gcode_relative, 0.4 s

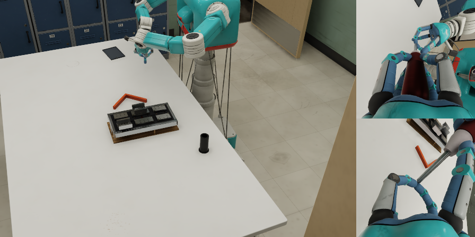R 382 60 144, 23 78 -59, 96 -27 2, 0, tips 0 -5 111, 92 0 112, 0 5 111, -91 0 113. L 401 147 233, -15 -72 -68, 23 -70 68, 26, tips 0 21 122, 19 0 122, 0 -19 122, -19 0 122. Base. Camera 754 2011 1233, -22 -76 -61, -96 28 1

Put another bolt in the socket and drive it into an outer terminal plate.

T1 G91 G1 X-0.4 Y-1.0 Z0.7 A-0.6 B0.2 C0.0 S0.0
T2 G91 G1 X0.0 Y0.0 Z0.0 A0.0 B0.0 C0.0 S11.4
T2 M100 (index) 0.0 0.0 1.0
T2 M100 (ring) 0.0 0.0 1.0
